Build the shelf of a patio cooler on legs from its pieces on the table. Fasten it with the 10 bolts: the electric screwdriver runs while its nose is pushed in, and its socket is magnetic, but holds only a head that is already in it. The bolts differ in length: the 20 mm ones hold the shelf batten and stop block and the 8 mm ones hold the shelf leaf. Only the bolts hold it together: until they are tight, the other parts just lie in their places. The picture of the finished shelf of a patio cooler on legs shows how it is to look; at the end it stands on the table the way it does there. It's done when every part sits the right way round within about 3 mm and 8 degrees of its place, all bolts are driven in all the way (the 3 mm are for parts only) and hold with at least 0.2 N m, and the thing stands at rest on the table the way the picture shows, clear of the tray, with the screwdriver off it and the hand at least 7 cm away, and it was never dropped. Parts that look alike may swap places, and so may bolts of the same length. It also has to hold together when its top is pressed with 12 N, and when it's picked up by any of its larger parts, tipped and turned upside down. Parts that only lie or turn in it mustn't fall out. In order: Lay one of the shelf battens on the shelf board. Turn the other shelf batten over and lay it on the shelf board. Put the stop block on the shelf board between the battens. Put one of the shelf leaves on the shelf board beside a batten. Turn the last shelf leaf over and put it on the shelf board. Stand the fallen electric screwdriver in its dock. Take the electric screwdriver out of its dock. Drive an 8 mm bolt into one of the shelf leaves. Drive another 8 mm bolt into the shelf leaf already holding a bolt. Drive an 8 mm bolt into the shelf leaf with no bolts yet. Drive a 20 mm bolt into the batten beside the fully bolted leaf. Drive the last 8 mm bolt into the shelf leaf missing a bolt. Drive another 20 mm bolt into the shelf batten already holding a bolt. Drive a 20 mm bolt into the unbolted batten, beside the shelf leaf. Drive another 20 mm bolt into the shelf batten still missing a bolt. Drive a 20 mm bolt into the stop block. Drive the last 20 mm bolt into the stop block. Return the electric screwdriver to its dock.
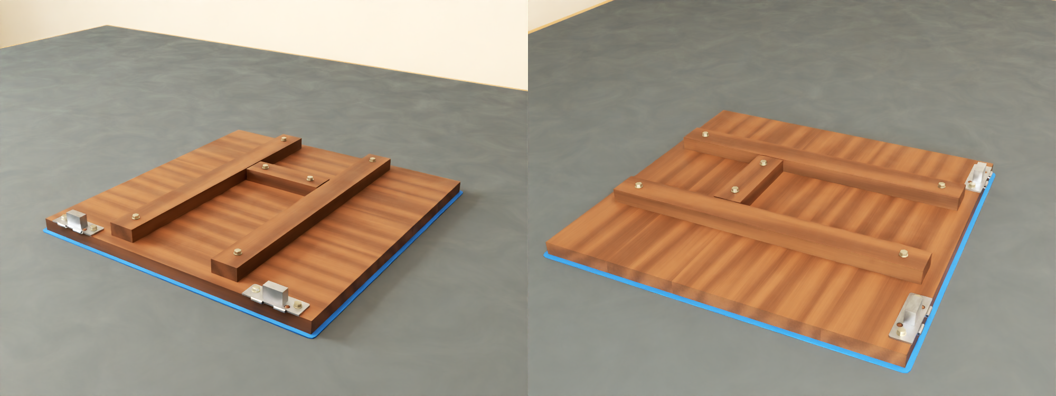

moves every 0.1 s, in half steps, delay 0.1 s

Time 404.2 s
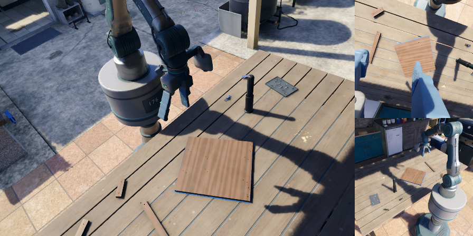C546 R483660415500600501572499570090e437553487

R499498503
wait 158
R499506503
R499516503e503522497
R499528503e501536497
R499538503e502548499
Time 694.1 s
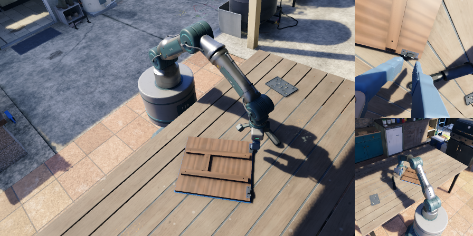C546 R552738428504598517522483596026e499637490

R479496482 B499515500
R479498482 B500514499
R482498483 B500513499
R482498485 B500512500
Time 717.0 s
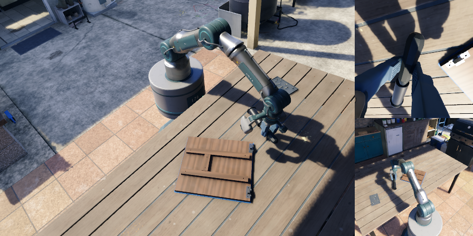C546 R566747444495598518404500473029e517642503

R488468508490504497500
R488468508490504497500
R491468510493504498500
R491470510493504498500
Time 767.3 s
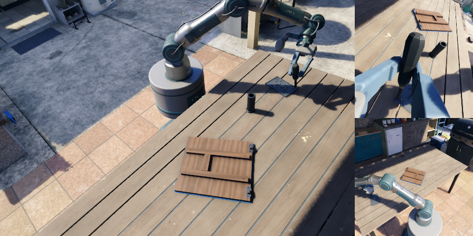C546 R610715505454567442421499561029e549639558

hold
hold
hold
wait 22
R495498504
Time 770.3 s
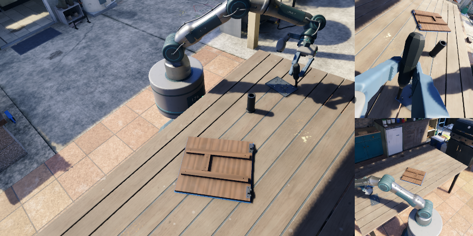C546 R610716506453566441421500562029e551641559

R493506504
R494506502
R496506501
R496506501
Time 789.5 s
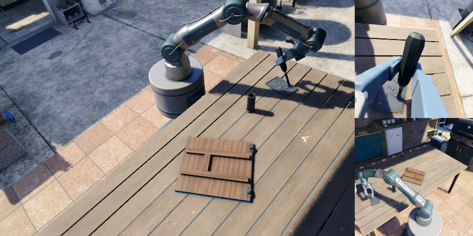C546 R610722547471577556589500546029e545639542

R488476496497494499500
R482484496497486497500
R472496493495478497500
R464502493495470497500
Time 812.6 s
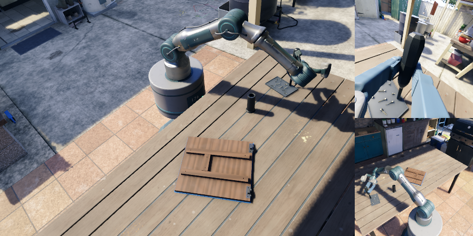C546 R625715532524536590597500474029e539646522

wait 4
R499496498
R501496496
R500496494
R500496494
R502498493
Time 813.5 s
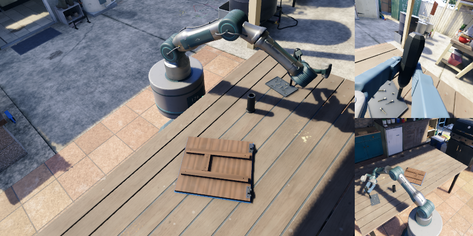C546 R625715531524536590597500474029e540647521

R503498495
R502498493
R502498493
R502498493
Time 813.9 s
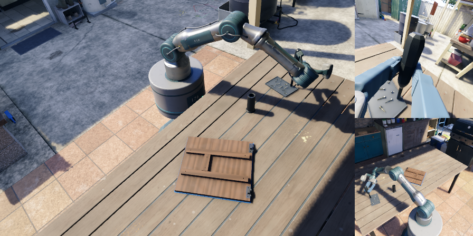C546 R626715530524536590597500474029e540648521

R501498496
R501496496
R502496493
R502496493
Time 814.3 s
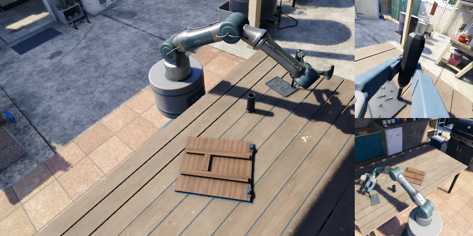C546 R627715529524536590597500474029e541650520

R502496493
R501496496
R501498496
R501498496
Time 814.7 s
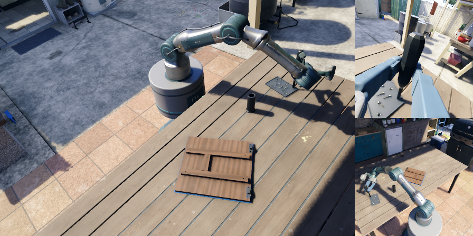C546 R628715527524536590597500474029e541651519

R503496495
R503492495
R501486496
R497476499
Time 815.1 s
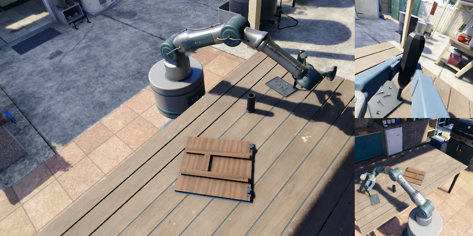C546 R629714526524536590597500475029e541653519

R494474502498500501500
R490482508496496499500
R484492514491490499500
R477498520486484496500
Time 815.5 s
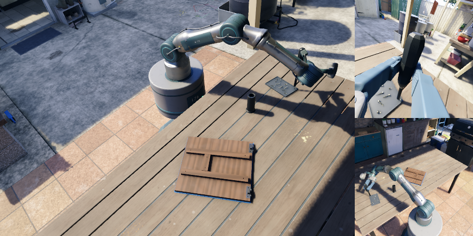C546 R628711526523537590597500475029e541650520

R471500527483480493500
R467502528480476492500
R467504526478472493500
R466506524477470493500
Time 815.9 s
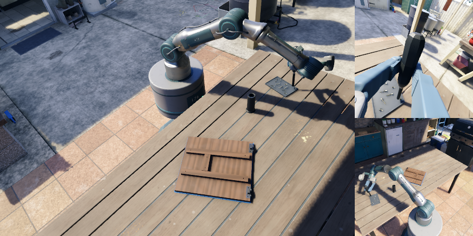C546 R623712531513547587599493489029e540645524

R465508522478470493500
R465506520480470492500
R465508516481468494500
R464508512481468494500
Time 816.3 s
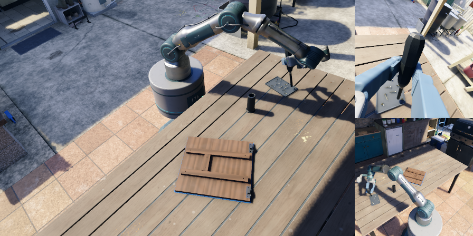C546 R616714536498560580598487512029e540641529

R465510510481468494500
R467506507483468493500
R468506505483466493500
R468506500483466493500
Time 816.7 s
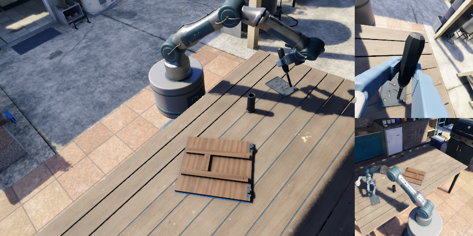C546 R610717539484570569592485536029e540637534

R468506500484466495500
R468508498484466495500
R470508498486466496500
R471506495486466496500
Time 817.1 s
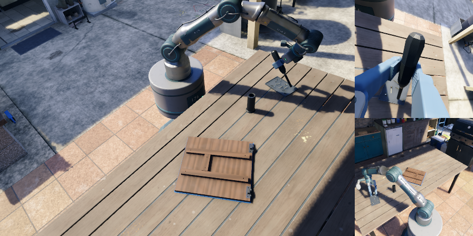C546 R603719539472579555579487559029e540634539

R472506493486464496500
R474504492488464496500
R473504490489464498500
R475504487489464498500
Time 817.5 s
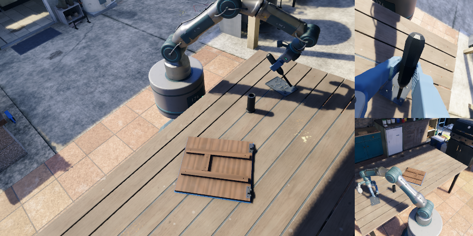C546 R598722537462584539561491578029e540631544

R477504489487466500500
R479506488489470499500
R482506491491474499500
R483504493494480500500
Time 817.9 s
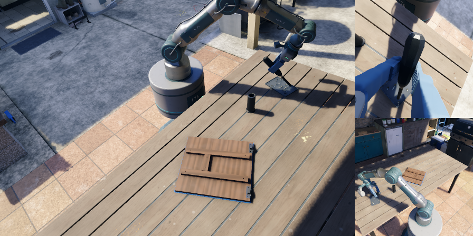C546 R594724535455587522540497592029e539629548

R489500498496486499500
hold
hold
R497496499
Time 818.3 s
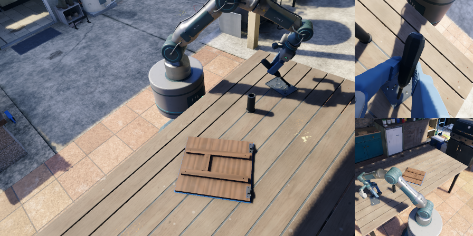C546 R591725534454587515530500595029e538628550

hold
hold
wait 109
R496500501499500496500
R494506502496500489500
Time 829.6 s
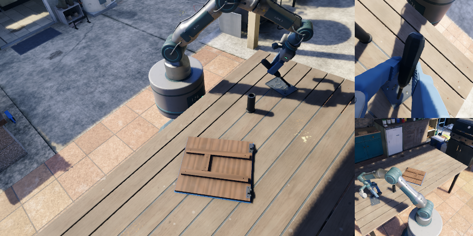C546 R591725534454588515530500595029e538628550

R491514505494502481500
R491520505492502475500
R491524505491502473500
R493524504492502475500
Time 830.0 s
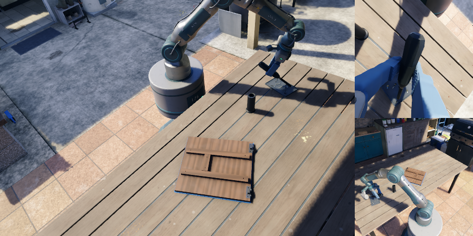C546 R590730535466594511531500595029e533622552

R497520503494502481500
R500516500495502487500
R502512499
hold
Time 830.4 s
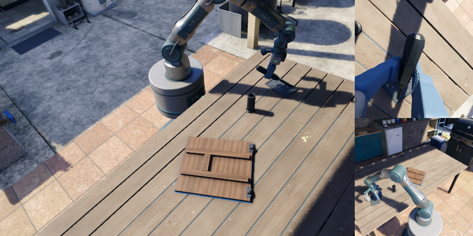C546 R590735535478597508533500595029e529618553

hold
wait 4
R497496499
R497498499
R498500501
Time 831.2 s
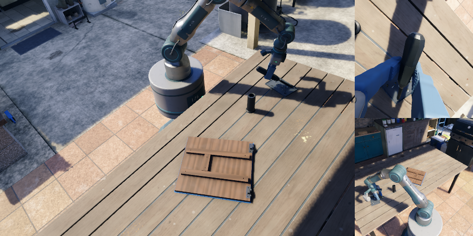C546 R590735535478597508533500595029e529618553

R498502501
R498502501
R497502499
R497494499
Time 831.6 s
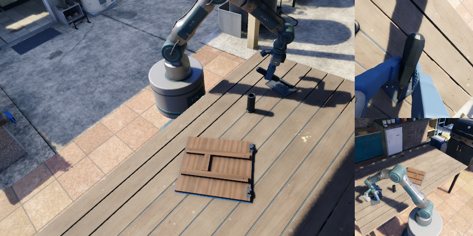C546 R590736535479598507533500595029e529618553

hold
hold
R498496501
hold
hold
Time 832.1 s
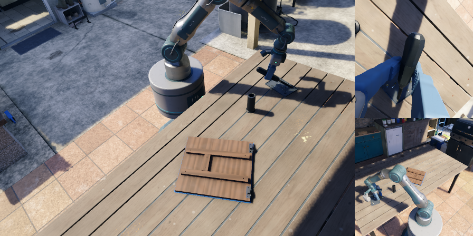C546 R590736535478597508533500594029e529618553

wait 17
R502496499
R505496496
R506496494
R506496492500498500500
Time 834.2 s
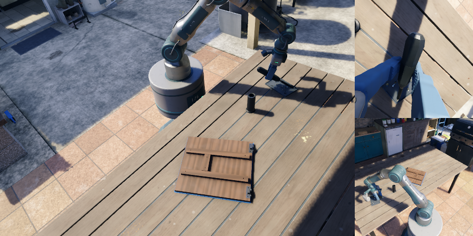C546 R591736535478597508533500595029e530619553

R508498493
R508498493500498500500
R504498494
R501498497
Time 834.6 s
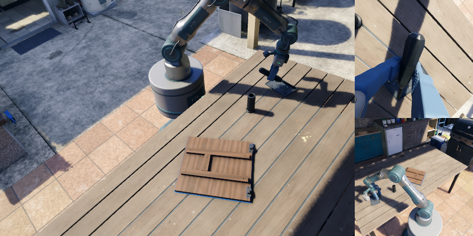C546 R593736533479597507531500595029e531620552

hold
hold
hold
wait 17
R497498499494496502500
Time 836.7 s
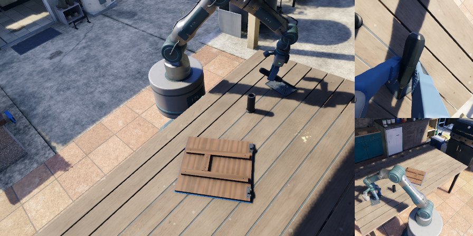C546 R594736533479597507531500595029e531620552

R497498497483490506500
R497498497476484510500
R497498497472482510500
R496498495472482510500
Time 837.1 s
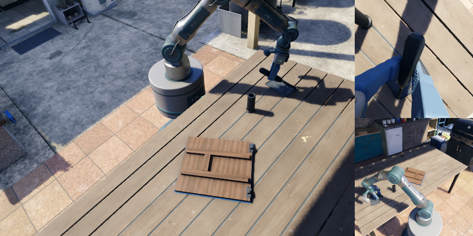C546 R593737532474596493524513596029e532621555

R496500495472480510500
R496500495472480510500
R494498496472482510500
R494498496472482510500
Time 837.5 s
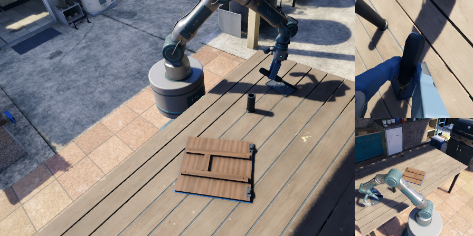C546 R592737531470591470510534593029e535622561

R494498496472482510500
R495496497477484508500
R497496499
hold
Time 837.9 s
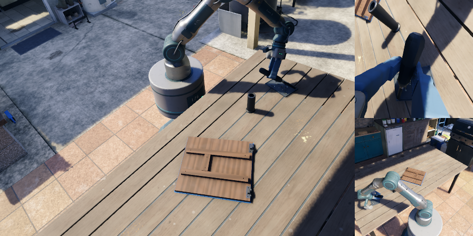C546 R592737530470582451497551586029e538624567

hold
hold
hold
hold
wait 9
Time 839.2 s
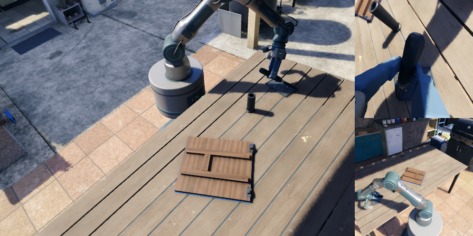C546 R592737530470582451497551586029e538624567

hold
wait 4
R499496503506502498500
R501496504519510494500
R502496506529516492500
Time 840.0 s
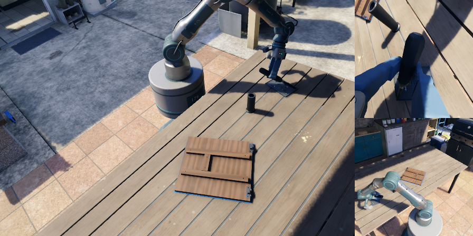C546 R592737531469583454500548588029e538624567

R502496506533518491500
R501496508532520489500
R500496506530520490500
R501496504530518490500
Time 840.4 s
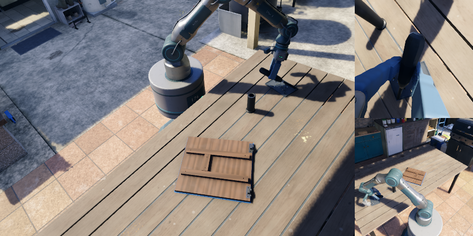C546 R593737532471593479515526595029e535622561

R501494504532518489500
R501494504532520489500
R501494504531520492500
R501494504531520492500
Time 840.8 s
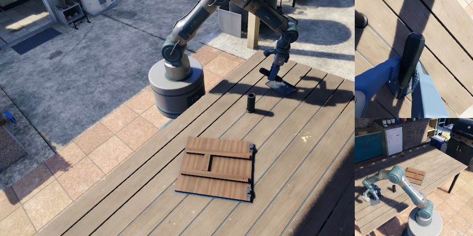C546 R593736533478597505529502596029e532620554

R501494504531520492500
R501492502531520492500
R503492501531520492500
R503492501531520492500
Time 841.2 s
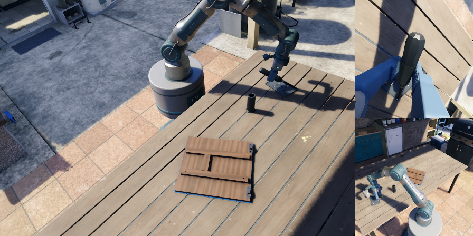C546 R594735534487595529541479589029e530621547

R501492502531522492500
R501492502531522492500
R500490500531522492500
R499492498523516492500
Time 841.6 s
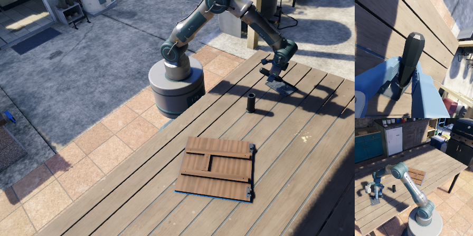C546 R595734535499586551550456575029e528622540

R499494498511510496500
hold
hold
hold
hold
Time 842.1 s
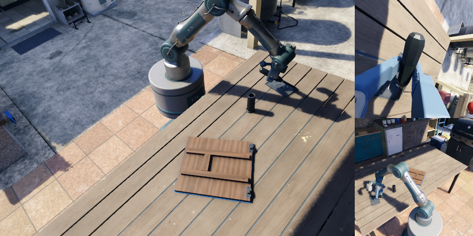C546 R596733534504581558553448568029e527623536

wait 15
R497500497492498503500
R496502495481490506500
R494502496470484510500
R494504496466482512500
